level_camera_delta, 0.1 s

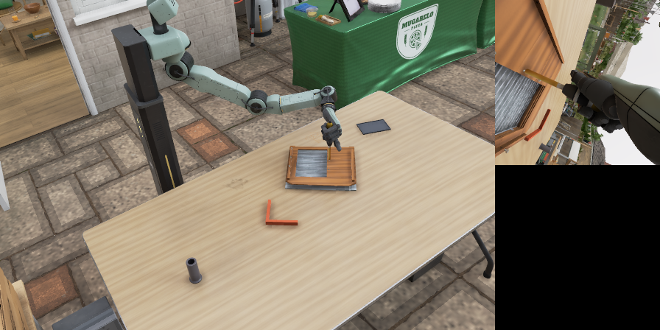R 208 1163 1556, -69 35 -64, 69 4 -72, 0, tips 80 114 94, 28 39 86, 7 37 71, -15 37 64. Base. Camera 1331, -6 63 78, 100 10 0

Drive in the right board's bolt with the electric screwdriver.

R502500501500499502501t499500501i500500497m499502499r499502498 B500500500
